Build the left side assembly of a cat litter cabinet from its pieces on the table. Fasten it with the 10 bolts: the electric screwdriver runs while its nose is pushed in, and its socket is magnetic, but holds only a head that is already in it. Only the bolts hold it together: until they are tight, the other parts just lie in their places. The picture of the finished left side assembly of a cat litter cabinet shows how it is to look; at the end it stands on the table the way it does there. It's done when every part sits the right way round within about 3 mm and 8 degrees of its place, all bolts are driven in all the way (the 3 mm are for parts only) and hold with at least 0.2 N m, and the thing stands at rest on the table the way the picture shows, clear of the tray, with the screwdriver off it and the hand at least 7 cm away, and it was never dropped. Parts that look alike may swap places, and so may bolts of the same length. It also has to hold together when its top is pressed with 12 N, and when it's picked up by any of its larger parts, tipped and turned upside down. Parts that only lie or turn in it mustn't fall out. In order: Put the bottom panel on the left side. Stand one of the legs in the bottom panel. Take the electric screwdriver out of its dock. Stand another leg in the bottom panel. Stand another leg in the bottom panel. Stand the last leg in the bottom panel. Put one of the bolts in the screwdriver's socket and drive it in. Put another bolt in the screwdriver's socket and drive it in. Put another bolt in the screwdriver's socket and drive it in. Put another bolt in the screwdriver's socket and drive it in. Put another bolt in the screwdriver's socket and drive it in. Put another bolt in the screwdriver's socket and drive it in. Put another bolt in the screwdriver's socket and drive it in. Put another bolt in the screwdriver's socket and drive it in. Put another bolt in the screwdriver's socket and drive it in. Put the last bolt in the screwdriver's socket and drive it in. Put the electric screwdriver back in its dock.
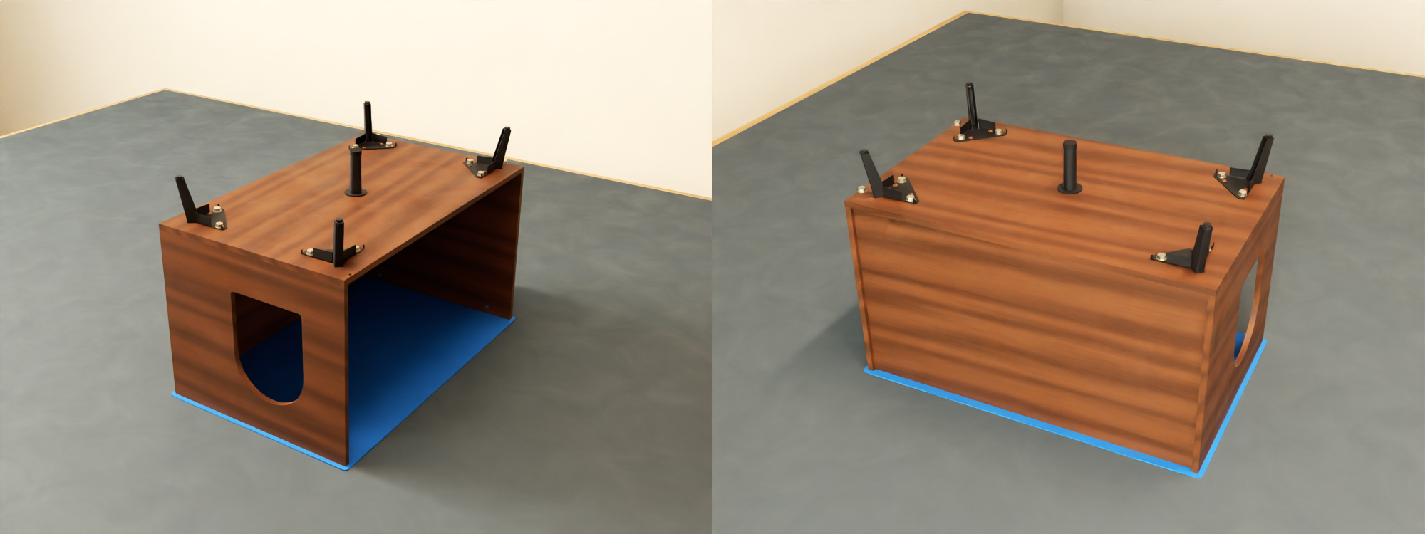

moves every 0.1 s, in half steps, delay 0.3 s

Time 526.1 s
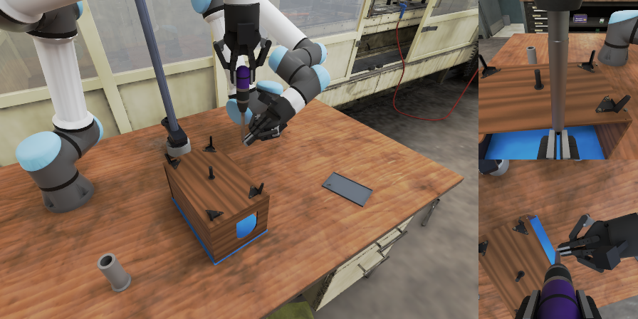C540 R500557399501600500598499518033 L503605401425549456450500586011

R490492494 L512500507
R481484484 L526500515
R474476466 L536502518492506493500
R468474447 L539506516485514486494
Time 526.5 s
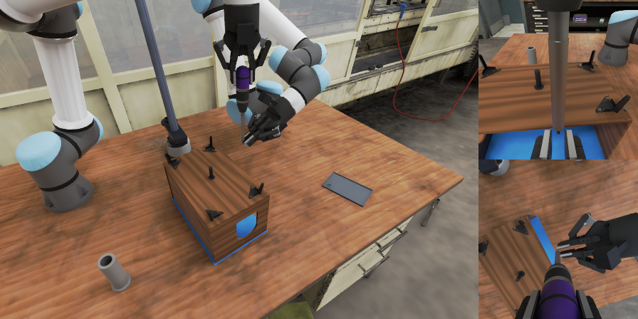C540 R499556399501600500598499518033 L504605402425549456450500586012

R468478428 L538508511482518483500
R466480415 L535508507480520479500
R470484408 L530510504478522478500
R471488407 L527510502478522478500
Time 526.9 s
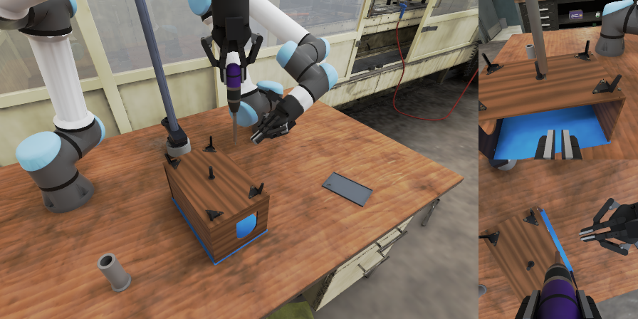C540 R493552388501600500598499518033 L512606405425551457457512589002

R472494405 L524510502478524478500
R470498404 L524510502480524479500
R470508404 L523510500480524479500
R470516408 L523508500480524479500
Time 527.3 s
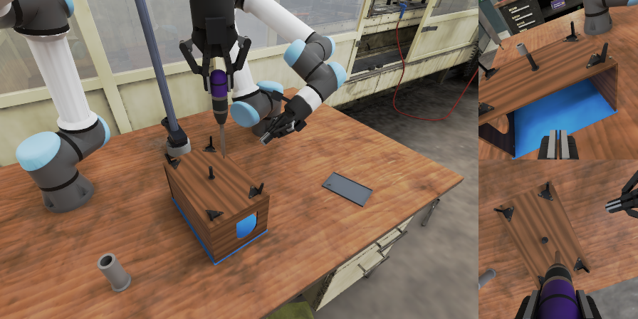C540 R486550368501600500598499518033 L518608406427556460476534591002

R474530425 L523510500480524479500
R481544445 L522512501479524481500
R491552472 L521510500479524481500
R496552491 L523510500479524481500
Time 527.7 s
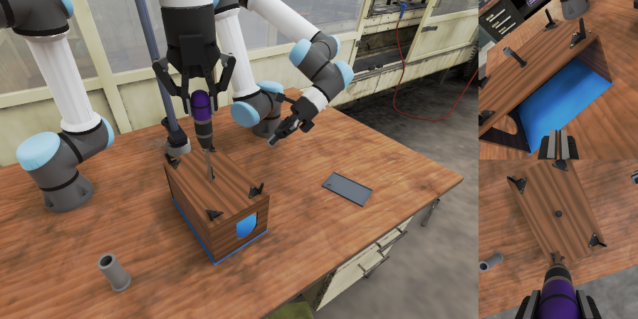C540 R479553348501600501598499518033 L523610406429561464499550587002

R499542502 L523510500481524482500
R501532503 L522510499481526482500
R502516501 L522510499479526481500
L522512499482526480500
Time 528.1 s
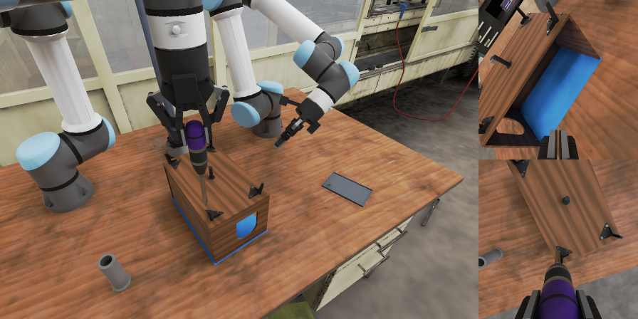C540 R478565344501600500598499518033 L528612406431565467522562576002

L522512499482526480500
R499498502 L522512499481528482500
L523510500481528484500
L524510498482528483500
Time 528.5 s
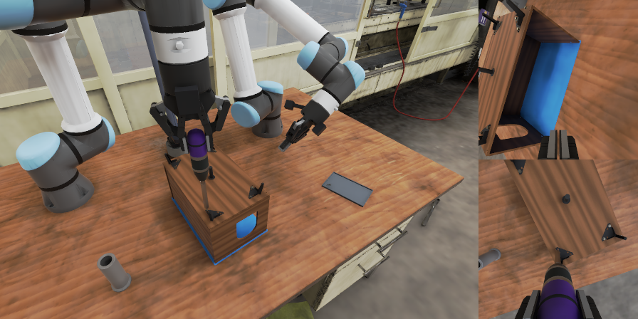C540 R478567345501600500598499518033 L533615406435570470545567559002

L522512499482528483500
L522512499482528483500
L523512500482528483500
L523512500483530485500
